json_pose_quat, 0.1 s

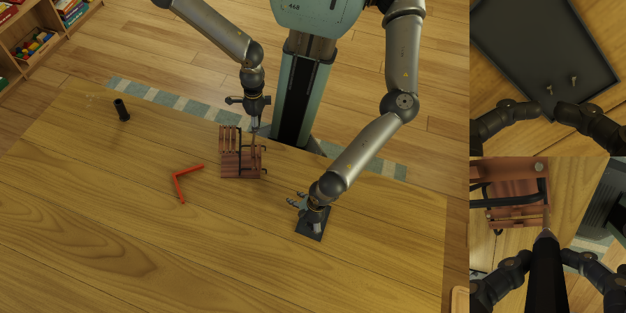R 394 -79 208, -4 9 -100, -93 -36 0, 21, tips 0 -21 144, 23 77 145, 0 18 145, -23 78 145. L 613 206 36, -1 -1 -100, 71 70 -1, 9, tips 0 14 129, 23 -102 129, 0 -12 131, -23 -96 135. Base. Camera 1106 123 1143, -50 -20 -85, -37 93 0
{"right": {"position": [0.394, -0.079, 0.208], "rotation": [0.025, -0.823, 0.566, 0.040], "gripper": 0.021, "thumb": [0.000, -0.021, 0.144], "index": [0.023, 0.077, 0.145], "middle": [0.000, 0.018, 0.145], "ring": [-0.023, 0.078, 0.145]}, "left": {"position": [0.613, 0.206, 0.036], "rotation": [0.002, -0.384, -0.923, 0.004], "gripper": 0.009, "thumb": [0.000, 0.014, 0.129], "index": [0.023, -0.102, 0.129], "middle": [0.000, -0.012, 0.131], "ring": [-0.023, -0.096, 0.135]}, "base": [0.000, 0.000, 0.000]}

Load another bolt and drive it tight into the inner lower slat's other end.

{"right": {"position": [0.394, -0.079, 0.211], "rotation": [0.025, -0.823, 0.567, 0.041], "gripper": 0.006, "thumb": [0.000, -0.001, 0.135], "middle": [0.000, -0.011, 0.130]}, "left": {"position": [0.613, 0.206, 0.035], "ring": [-0.023, -0.100, 0.131]}}
